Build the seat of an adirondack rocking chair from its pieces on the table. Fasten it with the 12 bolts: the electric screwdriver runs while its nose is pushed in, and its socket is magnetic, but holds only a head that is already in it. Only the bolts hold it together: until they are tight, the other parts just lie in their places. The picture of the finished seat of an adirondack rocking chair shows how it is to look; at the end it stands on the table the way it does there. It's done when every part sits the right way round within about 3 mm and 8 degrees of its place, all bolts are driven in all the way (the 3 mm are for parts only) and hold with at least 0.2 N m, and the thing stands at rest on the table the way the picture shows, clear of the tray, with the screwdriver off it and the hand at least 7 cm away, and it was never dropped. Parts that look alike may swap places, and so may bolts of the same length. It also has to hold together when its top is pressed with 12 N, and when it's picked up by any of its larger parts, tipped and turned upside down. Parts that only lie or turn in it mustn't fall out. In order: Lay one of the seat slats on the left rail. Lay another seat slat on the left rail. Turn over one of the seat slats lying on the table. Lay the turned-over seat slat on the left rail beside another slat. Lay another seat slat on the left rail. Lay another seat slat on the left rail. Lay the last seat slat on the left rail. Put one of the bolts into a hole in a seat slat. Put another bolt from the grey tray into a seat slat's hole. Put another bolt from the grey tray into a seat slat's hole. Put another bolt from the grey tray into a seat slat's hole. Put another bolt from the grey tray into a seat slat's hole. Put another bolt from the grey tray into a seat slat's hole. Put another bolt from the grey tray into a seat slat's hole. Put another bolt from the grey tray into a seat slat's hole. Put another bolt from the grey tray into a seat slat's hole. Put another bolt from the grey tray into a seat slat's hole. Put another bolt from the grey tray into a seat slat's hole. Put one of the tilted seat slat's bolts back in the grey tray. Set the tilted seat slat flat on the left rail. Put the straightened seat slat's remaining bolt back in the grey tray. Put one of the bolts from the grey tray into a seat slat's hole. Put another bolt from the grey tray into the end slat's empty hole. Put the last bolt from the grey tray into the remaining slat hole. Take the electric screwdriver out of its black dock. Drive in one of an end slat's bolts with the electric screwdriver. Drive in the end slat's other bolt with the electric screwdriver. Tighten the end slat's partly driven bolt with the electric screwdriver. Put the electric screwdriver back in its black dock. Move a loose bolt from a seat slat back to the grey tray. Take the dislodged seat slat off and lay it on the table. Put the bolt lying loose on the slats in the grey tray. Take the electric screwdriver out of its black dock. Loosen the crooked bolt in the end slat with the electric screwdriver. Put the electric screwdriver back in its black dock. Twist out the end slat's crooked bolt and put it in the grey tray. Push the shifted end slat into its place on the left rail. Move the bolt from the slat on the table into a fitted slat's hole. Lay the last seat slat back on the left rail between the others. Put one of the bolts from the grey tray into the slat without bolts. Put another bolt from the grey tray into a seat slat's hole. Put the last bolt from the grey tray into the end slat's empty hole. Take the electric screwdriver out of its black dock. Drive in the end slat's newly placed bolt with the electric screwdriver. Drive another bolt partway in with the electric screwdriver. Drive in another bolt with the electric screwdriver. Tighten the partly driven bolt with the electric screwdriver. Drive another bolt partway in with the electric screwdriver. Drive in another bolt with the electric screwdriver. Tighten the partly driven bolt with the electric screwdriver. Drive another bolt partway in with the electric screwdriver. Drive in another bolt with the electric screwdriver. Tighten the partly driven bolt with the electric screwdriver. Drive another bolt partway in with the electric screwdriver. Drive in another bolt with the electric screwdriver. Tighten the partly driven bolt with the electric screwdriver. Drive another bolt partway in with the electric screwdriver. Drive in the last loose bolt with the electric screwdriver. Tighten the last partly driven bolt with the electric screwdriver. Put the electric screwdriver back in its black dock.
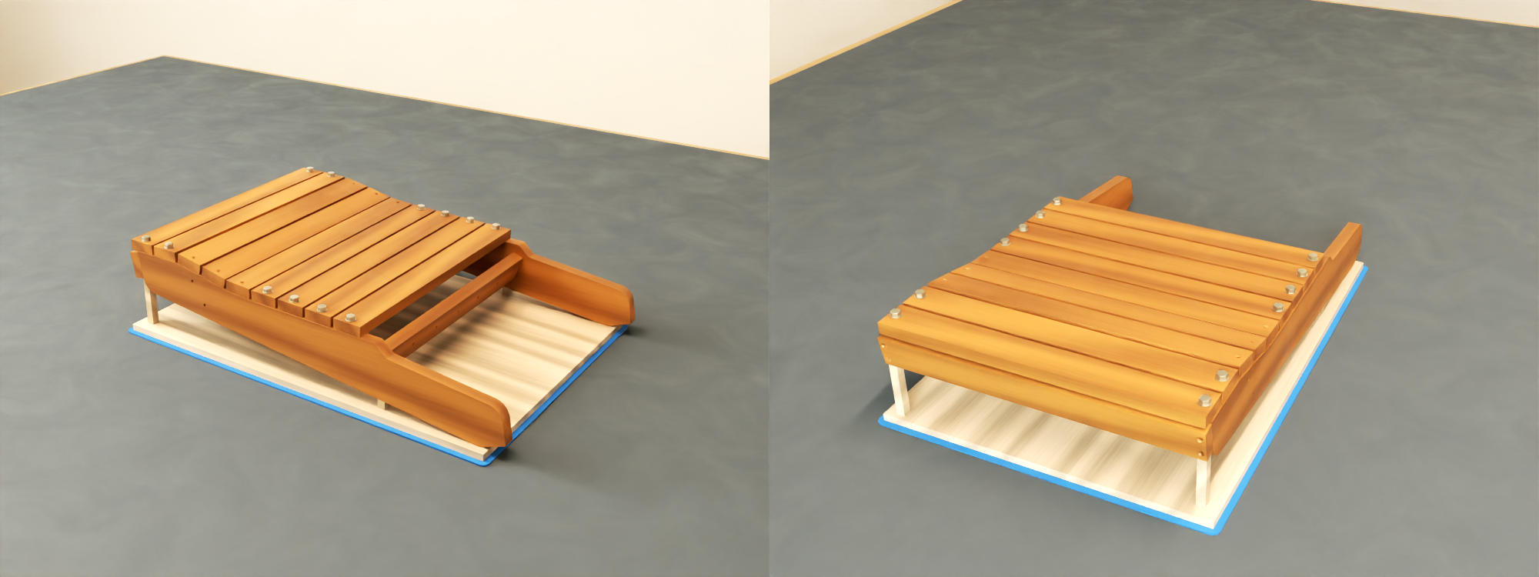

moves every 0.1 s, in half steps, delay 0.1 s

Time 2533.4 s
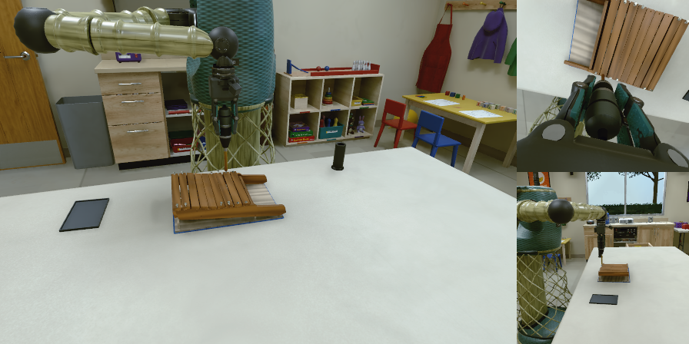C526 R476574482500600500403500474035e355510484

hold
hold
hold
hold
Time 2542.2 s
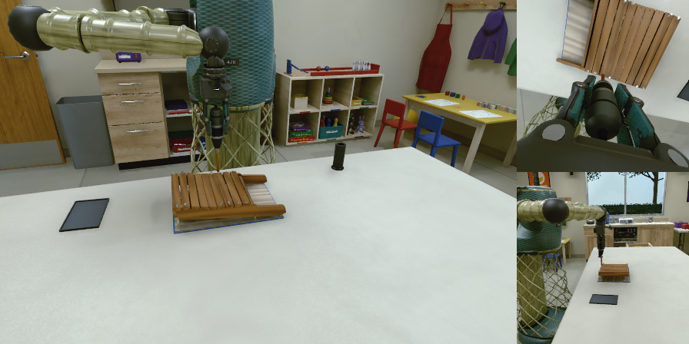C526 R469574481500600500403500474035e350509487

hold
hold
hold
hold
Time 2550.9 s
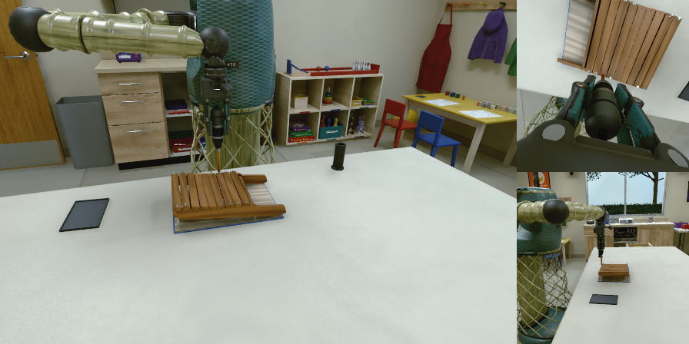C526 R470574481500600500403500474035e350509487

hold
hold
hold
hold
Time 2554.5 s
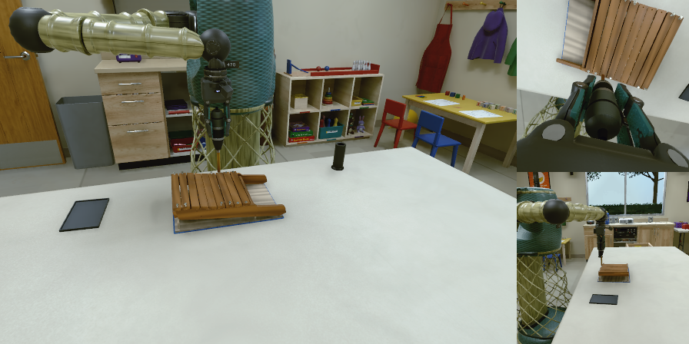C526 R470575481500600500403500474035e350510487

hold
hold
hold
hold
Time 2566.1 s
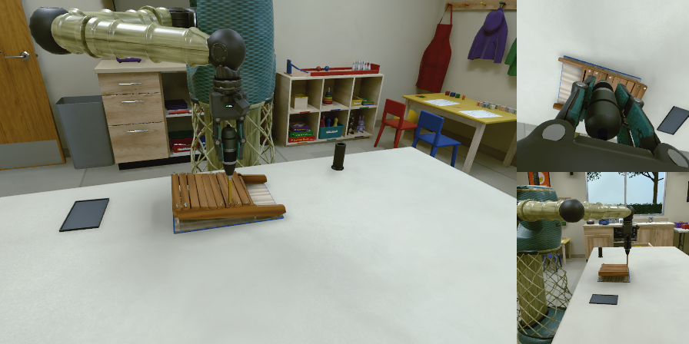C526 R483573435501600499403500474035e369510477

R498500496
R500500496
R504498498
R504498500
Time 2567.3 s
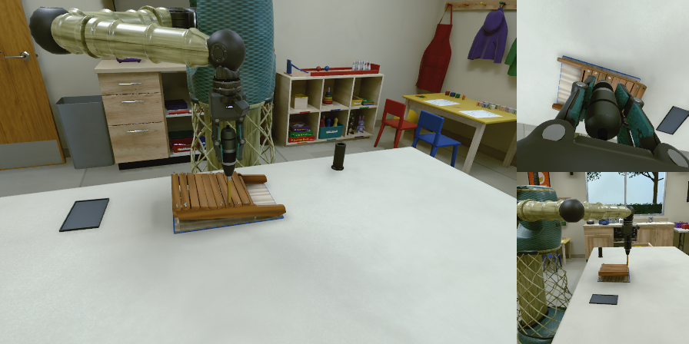C526 R482574435500600500403500474035e370509477

hold
hold
hold
hold
hold
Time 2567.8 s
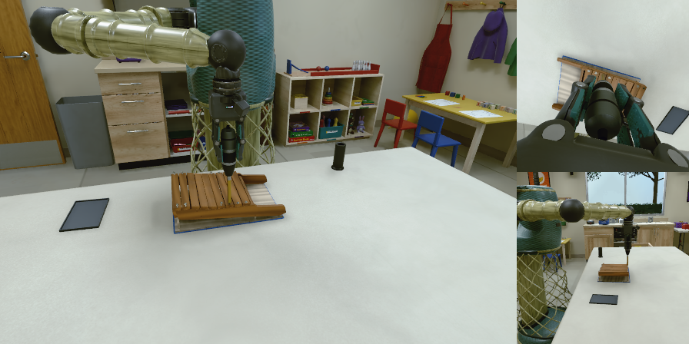C526 R482574435500600500403500474035e370509477

hold
hold
hold
hold
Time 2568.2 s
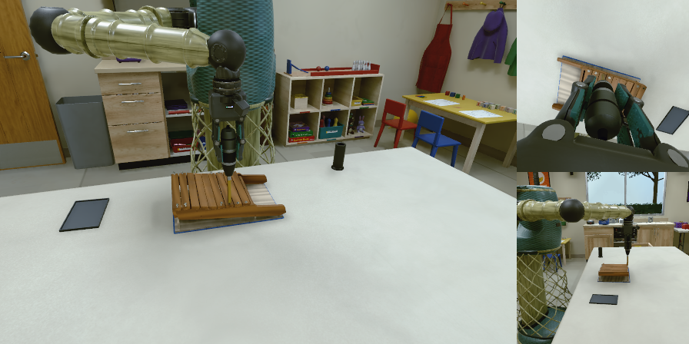C526 R482574435500600500403500474035e370509477

hold
hold
hold
hold
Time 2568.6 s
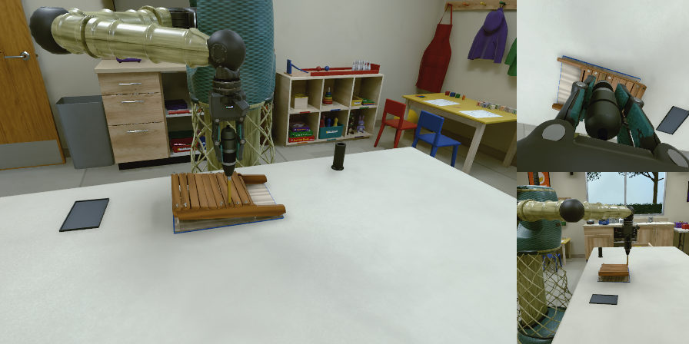C526 R482574435500600500403500474035e370509477

hold
R500502500
R500504500
hold
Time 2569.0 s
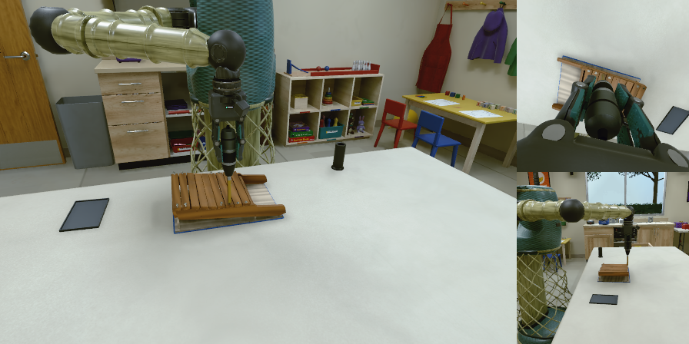C526 R482574435500600500403500474035e370509477

hold
hold
hold
hold
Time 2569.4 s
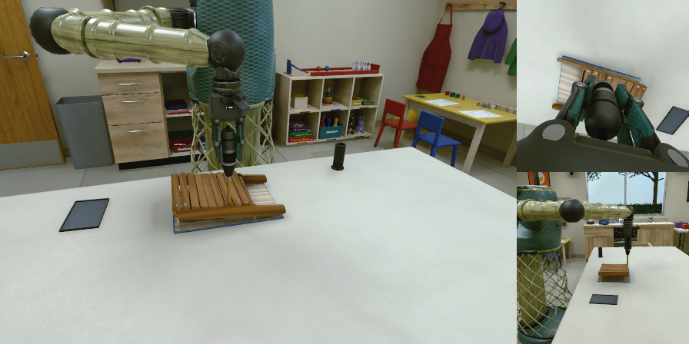C526 R482574435500600500403500474035e370510477

hold
hold
hold
R502504500
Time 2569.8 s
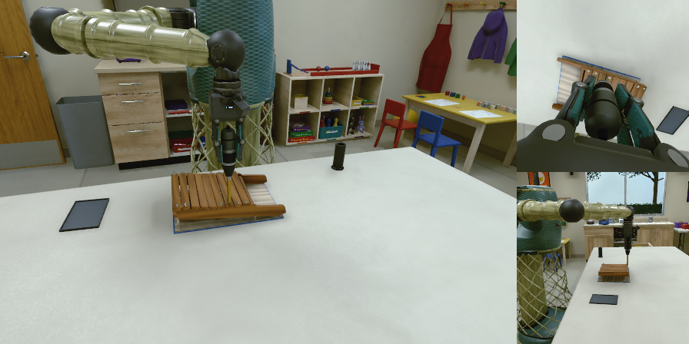C526 R482574435500600500403500474035e370510477

R500506500
R500508500
R500508500
hold
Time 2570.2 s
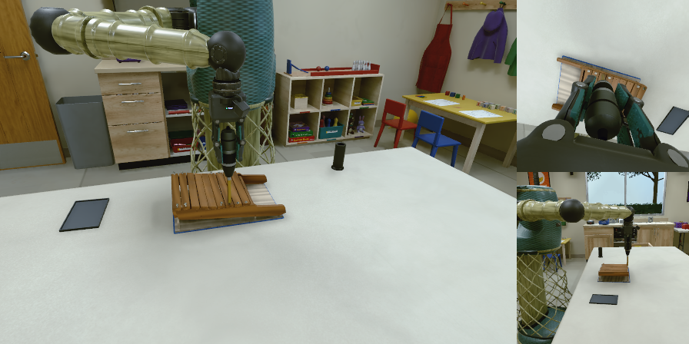C526 R482574435500600500403500474035e370510477

R500508500
R500508500500496500500
R500506500500490500500
R500506500500486500500
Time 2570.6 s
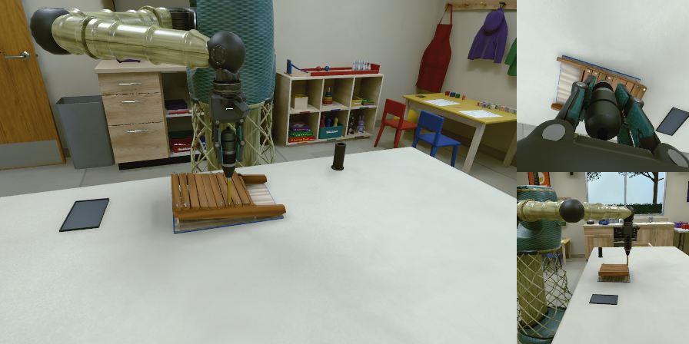C526 R482575435500600500404500472035e370510477

R502508500500486500500
R502508500500486500500
R500506500500486500500
R500506500500486500500e498512500
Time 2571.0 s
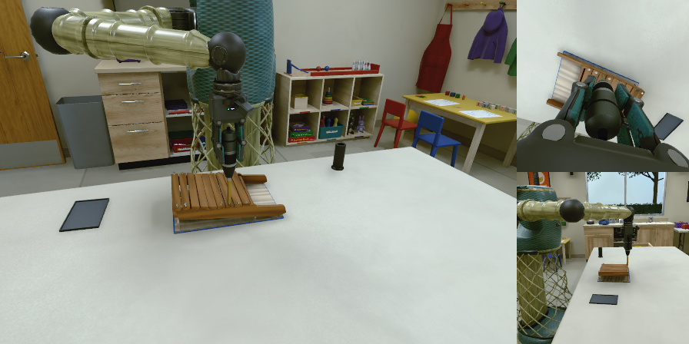C526 R482575435500600500407500462035e370510477

R500508500500486500500
R500508500500484500500
R500504500500484500500
R500506500500486500500
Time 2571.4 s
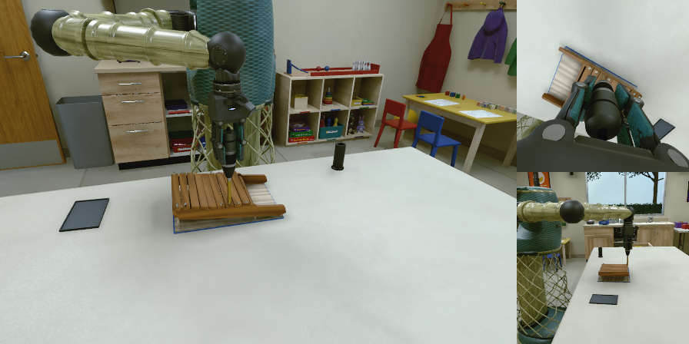C526 R482575435500600500412500452035e370511477

R500506500500486500500
R500506500500486500500
R500506502500486500500
R500506502500486500500
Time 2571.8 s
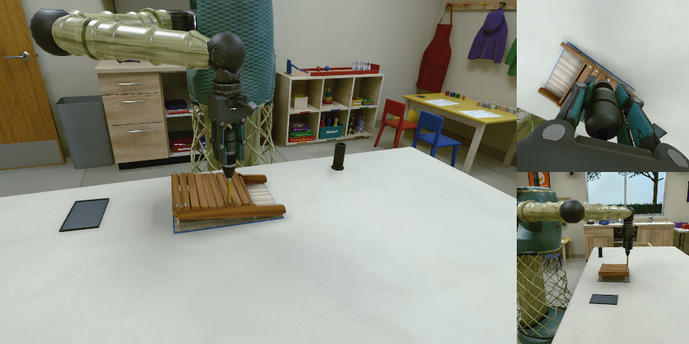C526 R482575435500600500418500443035e370510477

R500506500500484500500
R500506500500484500500
R500506500500486500500
R500504500500486500500
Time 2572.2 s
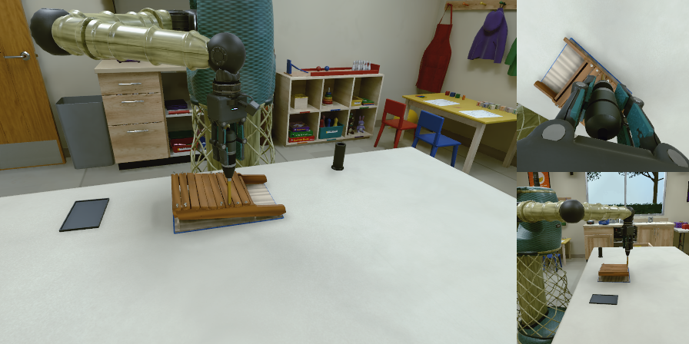C526 R482575435500600500424500435035e370510477

R500504500500486500500
R500506500500488500500
hold
hold
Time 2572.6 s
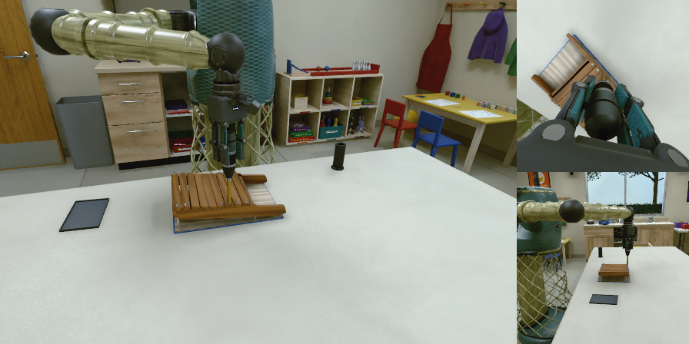C526 R482575435500600500431500428035e370510477

hold
hold
hold
hold
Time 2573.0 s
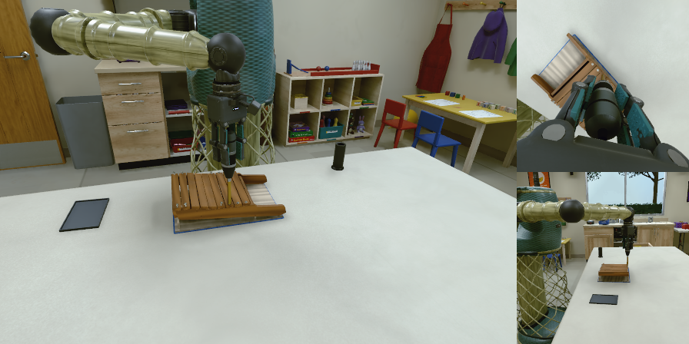C526 R482575435500600500431500428035e370510477

hold
hold
hold
hold
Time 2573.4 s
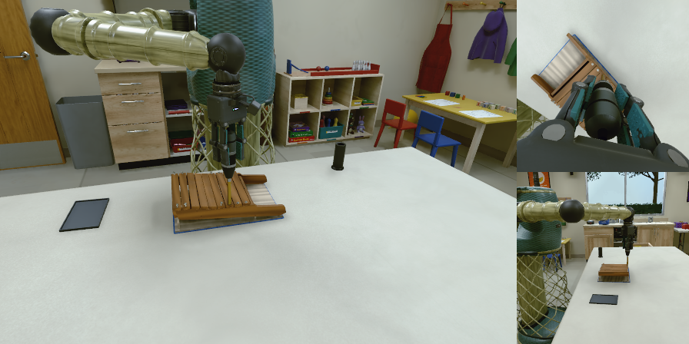C526 R482575435500600500431500428035e370510477

hold
hold
hold
hold
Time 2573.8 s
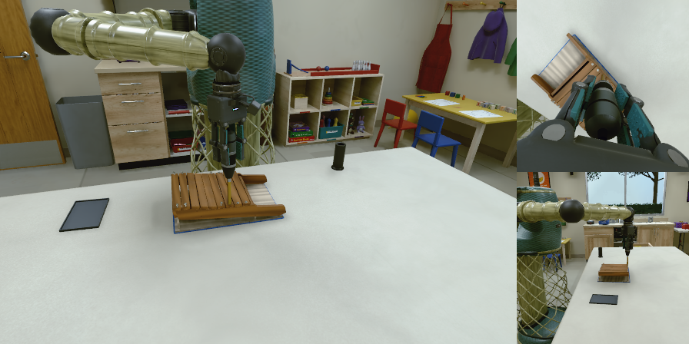C526 R482575435500600500431500428035e370510477

hold
hold
hold
hold
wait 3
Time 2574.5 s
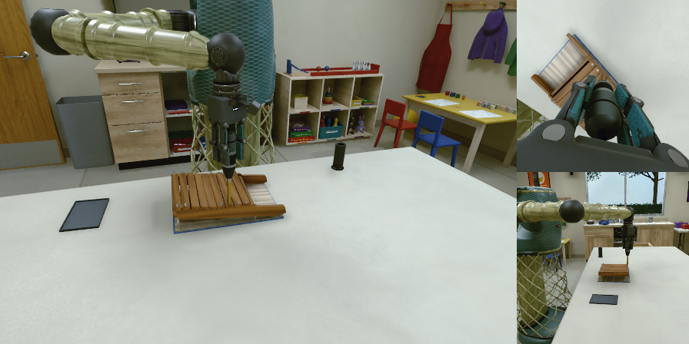C526 R482575435500600500431500428035e370510477

hold
hold
hold
hold
hold
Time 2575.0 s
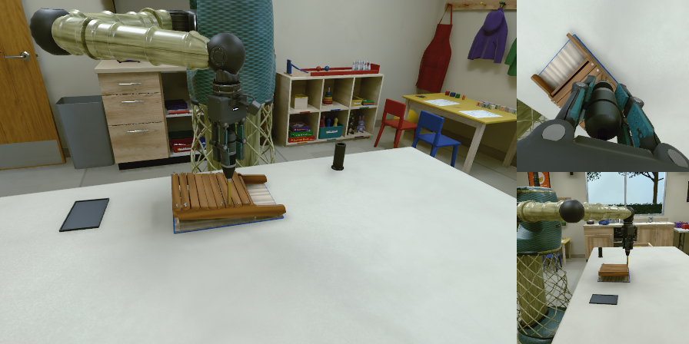C526 R482575435500600500431500428035e370510477

R500502502
R500500502
hold
R502500500500512500500
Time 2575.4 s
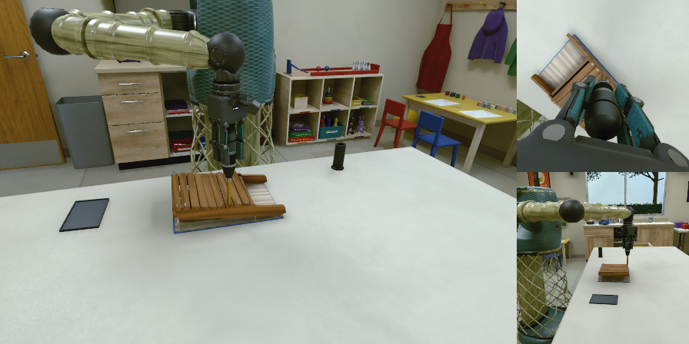C526 R482575435500600500431500428035e370510477

R502500500500532500500
R500500500500558500500
R500500500500582500500e500504500
R500500500500598500500
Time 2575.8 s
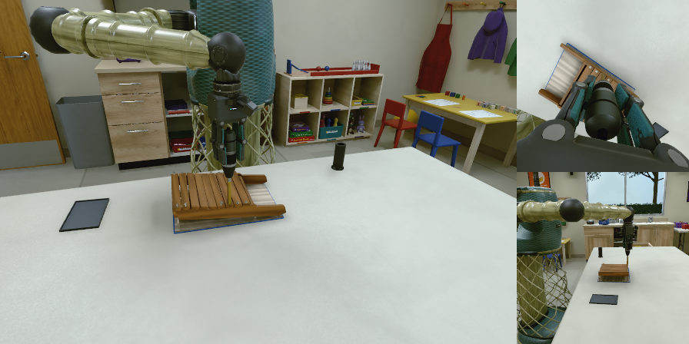C526 R482575435500600500416500446035e370509477

R500500500500604500500
R500500500500604500500e500502500
R500500500500602500500
R500500500500602500500
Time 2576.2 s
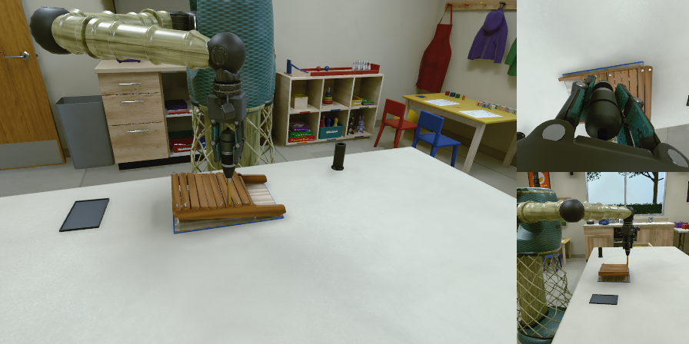C526 R482575435500600500402500519035e370509477

R500500500500604500500e500502500
R500500500500604500500
R498500500500602500500
R498500500500602500500e498504500
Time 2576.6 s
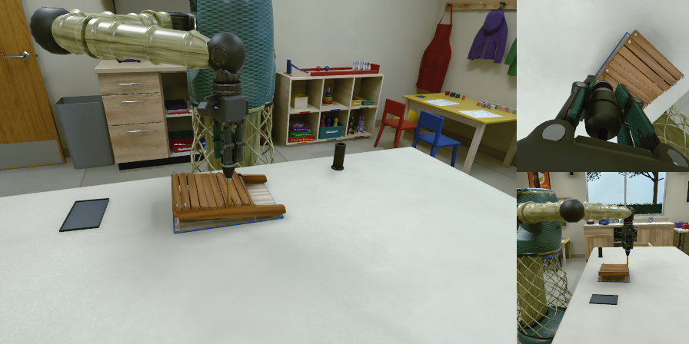C526 R482575435499600500451500587035e370510477

R500500502500602500500
R500500502500604500500
R500500502500604500500e500502500
R500500502500602500500
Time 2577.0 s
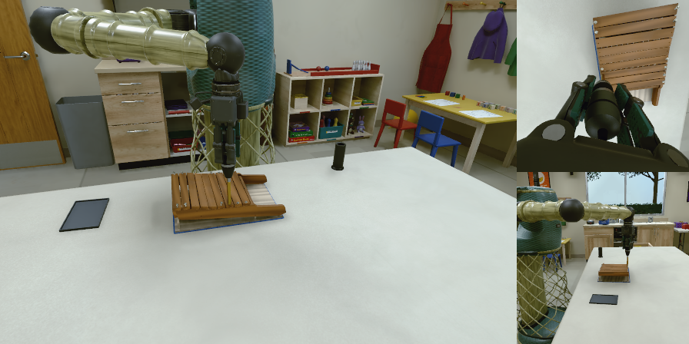C526 R482575435500600500526500597035e370509477

R500500502500604500500
R502500502500604500500e500502500
R502500502500602500500
R502500502500602500500
